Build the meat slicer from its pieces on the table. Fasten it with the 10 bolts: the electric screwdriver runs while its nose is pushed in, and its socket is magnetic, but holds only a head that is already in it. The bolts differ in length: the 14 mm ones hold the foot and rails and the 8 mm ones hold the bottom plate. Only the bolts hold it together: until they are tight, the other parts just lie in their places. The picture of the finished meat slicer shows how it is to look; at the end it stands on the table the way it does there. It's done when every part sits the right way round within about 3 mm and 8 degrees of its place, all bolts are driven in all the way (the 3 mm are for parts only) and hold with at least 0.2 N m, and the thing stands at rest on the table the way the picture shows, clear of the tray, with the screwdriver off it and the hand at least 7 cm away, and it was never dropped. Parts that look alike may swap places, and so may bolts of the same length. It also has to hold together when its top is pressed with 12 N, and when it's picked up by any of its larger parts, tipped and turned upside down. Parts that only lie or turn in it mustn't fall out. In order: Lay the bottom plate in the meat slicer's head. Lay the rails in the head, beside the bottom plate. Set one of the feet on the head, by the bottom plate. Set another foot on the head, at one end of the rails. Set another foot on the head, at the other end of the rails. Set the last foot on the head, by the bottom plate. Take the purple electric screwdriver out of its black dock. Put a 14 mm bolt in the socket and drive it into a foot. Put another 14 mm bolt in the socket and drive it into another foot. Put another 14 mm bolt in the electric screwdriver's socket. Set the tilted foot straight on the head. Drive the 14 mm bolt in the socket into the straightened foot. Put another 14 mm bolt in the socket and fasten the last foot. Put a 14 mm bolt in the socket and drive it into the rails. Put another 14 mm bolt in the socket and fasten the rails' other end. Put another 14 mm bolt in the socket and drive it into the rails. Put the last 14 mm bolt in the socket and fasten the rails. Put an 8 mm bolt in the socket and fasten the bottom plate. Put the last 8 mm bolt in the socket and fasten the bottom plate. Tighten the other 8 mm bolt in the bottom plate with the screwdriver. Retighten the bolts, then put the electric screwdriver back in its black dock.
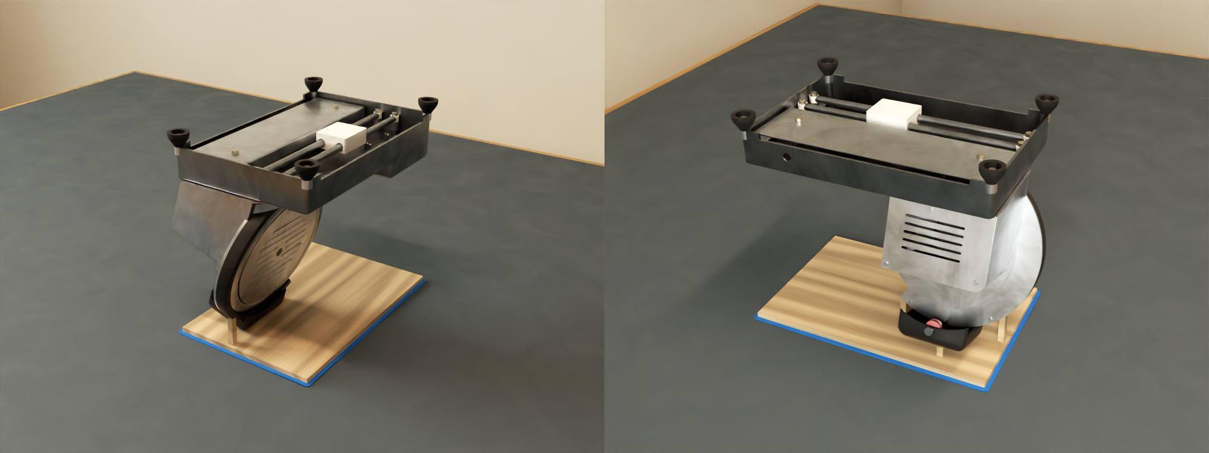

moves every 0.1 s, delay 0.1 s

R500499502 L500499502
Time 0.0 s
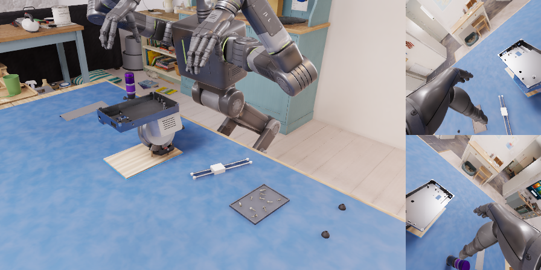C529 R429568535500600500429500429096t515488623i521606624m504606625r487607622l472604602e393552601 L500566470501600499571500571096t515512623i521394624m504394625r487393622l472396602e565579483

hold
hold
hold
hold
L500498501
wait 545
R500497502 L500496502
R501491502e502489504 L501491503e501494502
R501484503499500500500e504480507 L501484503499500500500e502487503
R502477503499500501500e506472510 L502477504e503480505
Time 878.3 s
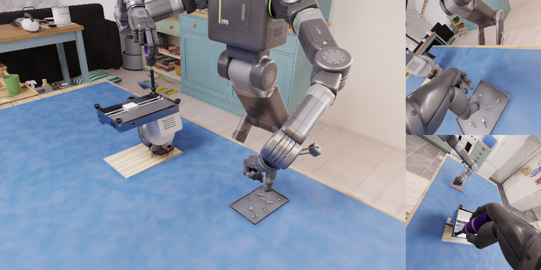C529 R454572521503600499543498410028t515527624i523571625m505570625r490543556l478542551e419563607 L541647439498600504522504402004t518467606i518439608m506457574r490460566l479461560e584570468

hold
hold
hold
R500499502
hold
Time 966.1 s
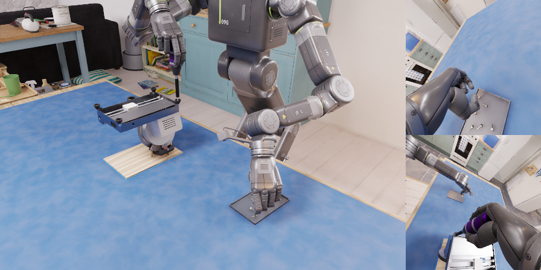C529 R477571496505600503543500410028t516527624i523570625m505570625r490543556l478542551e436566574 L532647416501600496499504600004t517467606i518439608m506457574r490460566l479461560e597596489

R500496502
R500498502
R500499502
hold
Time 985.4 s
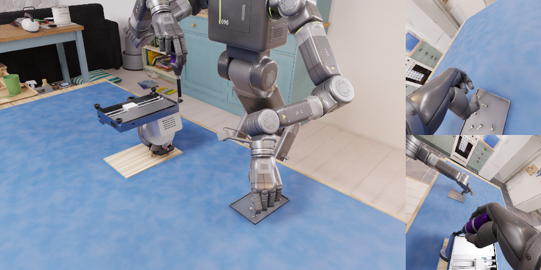C529 R477572497505600503543500410028t517527624i523570625m506570625r490543556l478542551e436568574 L532647416501600496499504600004t517467606i518439608m506457574r490460566l479461560e597596489

R499500500
hold
hold
R500499501499500500500
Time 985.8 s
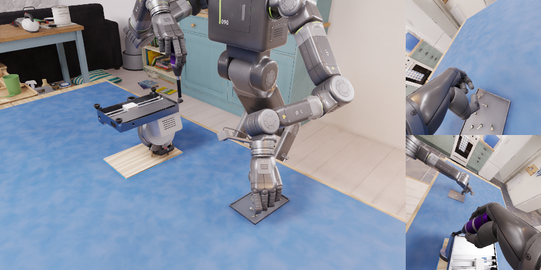C529 R477572497505600503543500410028t517527624i523570625m506570625r490543556l478542551e436568574 L532646416501600496499504600004t517467606i518439608m506457574r490460566l479461560e597596489

hold
R499498501
hold
hold
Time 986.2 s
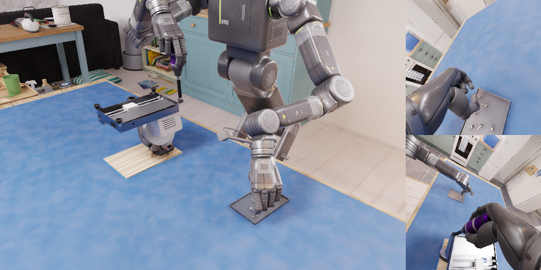C529 R477572496505600502543500410028t517527624i523570625m507570625r490543556l478542551e436568574 L532647416501600496499504600004t517467606i518439608m506457574r490460566l479461560e597596489

Rm499484493
hold
hold
hold
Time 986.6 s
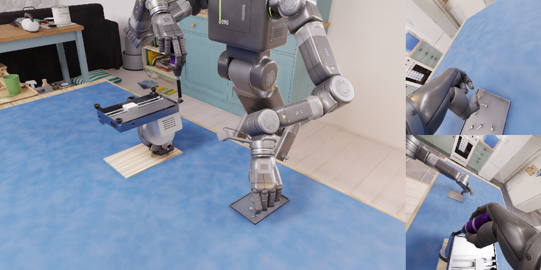C529 R477572496505600502543500410028t517527624i523571625m506570625r490543556l478542551e436568574 L532646416501600496499504600004t517467606i518439608m506457574r490460566l479461560e597596489

Rt502532488
hold
hold
hold
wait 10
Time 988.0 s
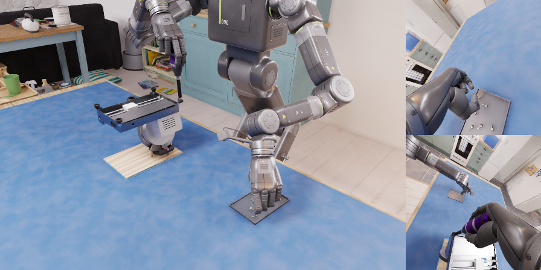C529 R477572496505600502543500410028t517527624i523571625m506570625r490543556l478542551e436568574 L532646416501600496499504600004t517467606i518439608m506457574r490460566l479461560e597596489

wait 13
Rt501532487
hold
hold
Rt501532488
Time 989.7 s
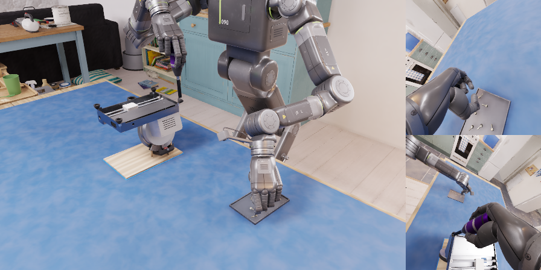C529 R477572496505600502543500410028t517527624i523571625m506570625r490543556l478542551e436568574 L532647416501600496499504600004t517467606i518439608m506457574r490460566l479461560e597596489

hold
hold
hold
hold
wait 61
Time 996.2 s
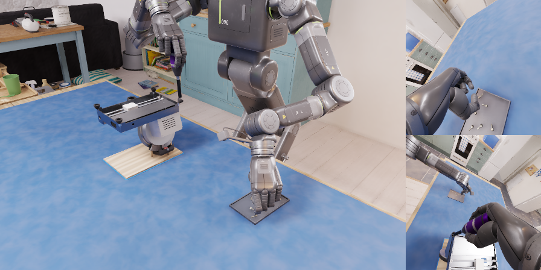C529 R477572496505600502543500410028t517527624i523571625m506570625r490543556l478542551e436568574 L532646416501600496499504600004t517467606i518439608m506457574r490460566l479461560e597596489

hold
hold
hold
hold
hold
hold
hold
hold
hold
hold
hold
hold
hold
hold
hold
Rm500483493
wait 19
Rt500532488
hold
hold
Rt501532488
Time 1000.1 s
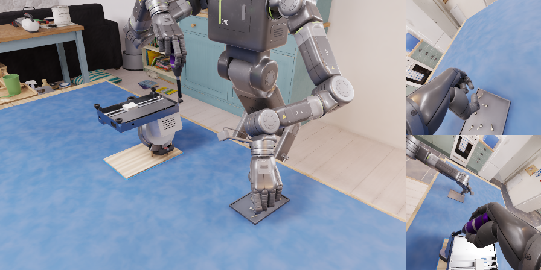C529 R477572496505600502543500410028t516527624i523570625m506570625r490543556l478542551e436568574 L532646416501600496499504600004t517467606i518439608m506457574r490460566l479461560e597596489

hold
hold
hold
hold
hold
hold
hold
hold
hold
hold
hold
hold
Rt502532488
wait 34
Rt502532488
hold
hold
Lt500505506i498494508
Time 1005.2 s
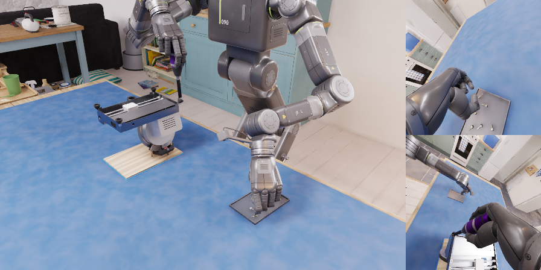C529 R477572496505600502543500410028t516527624i523570625m506570625r490543556l478542551e436568574 L532647416501600496499504600004t517467606i518439608m506457574r490460566l479461560e597596489

Lt501515515i497479517
Lt500534517i497464515
Lt499537511i499467507
Lt498528503i501477499
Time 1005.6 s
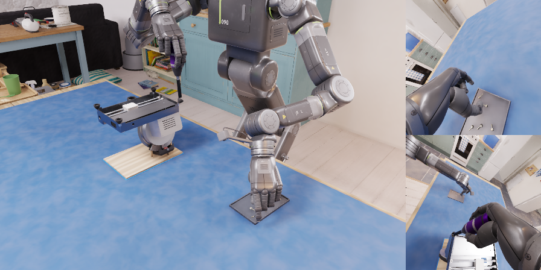C529 R477572496505600502543500410028t516527624i523570625m506570625r490543556l478542551e436568574 L532647416501600496499504600042t518490624i515410626m506457574r490460566l479461560e597596489

Lt498513499
Lt498506498i500497499
Lt499503499
hold
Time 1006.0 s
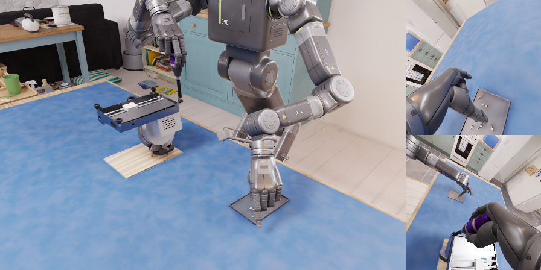C529 R477572496505600502543500410028t516527624i523570625m506570625r490543556l478542551e436568574 L532646416501600496499504600070t515511623i515395624m506456574r490460566l479461560e597596489

hold
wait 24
Rt503532488
hold
hold
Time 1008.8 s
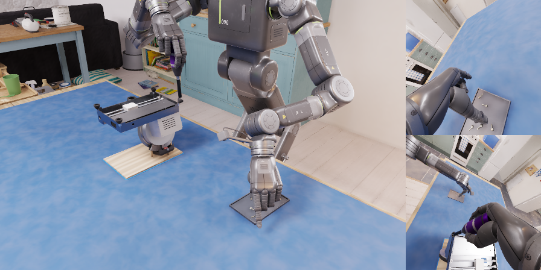C529 R477572496505600502543500410028t517527625i523571625m506570625r490543556l478542551e436568574 L532647416501600496499504600071t515512623i515395624m506456574r490460566l479461560e597596489

Rt502532488
hold
hold
hold
Rt501532488
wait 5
Lt500495501i500501500
L500496502t500488502i500506502
L499493503499501500500t500484501i500511501
L496489508495503499500t500486500i500515501
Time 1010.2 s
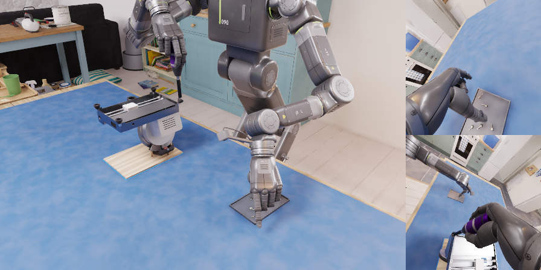C529 R477572496505600502543500410028t517527625i523571625m506570625r490543556l478542551e436568574 L532646416501600496499504600065t515507624i515397624m506456574r490460566l479461560e597596489

L492485516491506498500t500489500i500511500
L487483525485510496500t500489500i500510500
L483482533480513494500t500486500i500512500e515502510
L479481540476516493500t500488500i500511500
